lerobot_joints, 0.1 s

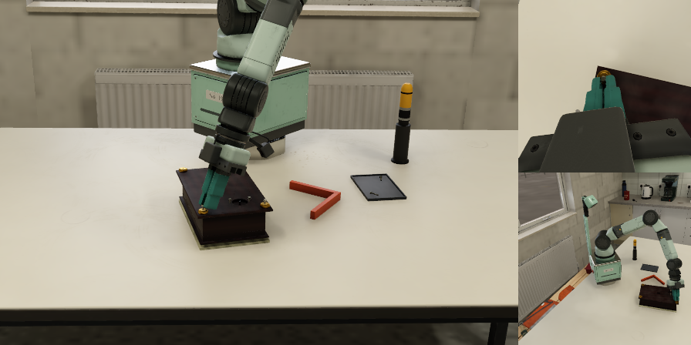R joints 23 59 -33 96 26 19 36, 339 -486 100, -6 -39 -92, -99 16 0, 6. Camera 1315 -1418 710, -62 69 -38, 74 68 2
{"j1.pos": 23.1, "j2.pos": 59.5, "j3.pos": -33.4, "j4.pos": 96.3, "j5.pos": 26.3, "j6.pos": 18.5, "j7.pos": 36.2, "grip.pos": 7}

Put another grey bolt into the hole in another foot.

{"j1.pos": 23.2, "j2.pos": 59.7, "j3.pos": -33.3, "j4.pos": 96.3, "j5.pos": 26.4, "j6.pos": 18.3, "j7.pos": 36.2, "grip.pos": 0}
